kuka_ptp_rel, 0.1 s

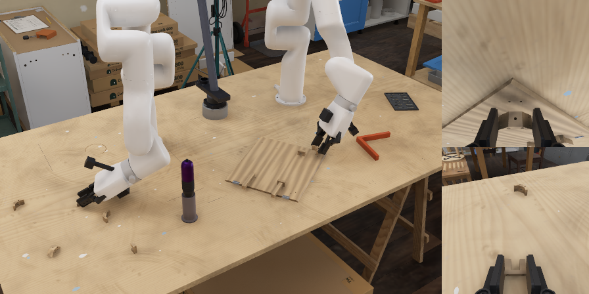R joints -15 18 -9 150 -82 59 166, 267 -618 26, -35 -80 -49, -92 40 0, 25. L joints 37 13 -21 136 51 43 50, 450 145 52, -10 -45 -89, 97 -24 1, 39. Camera 1516 -924 983, -71 45 -54, 53 85 0

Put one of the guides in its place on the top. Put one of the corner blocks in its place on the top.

R: GRIP(0.0)
L: PTP_REL {A1 -0.12, A2 0.49, A3 0.18, A4 -0.06, A5 0.54, A6 -0.21, A7 -0.52}
L: GRIP(0.7)
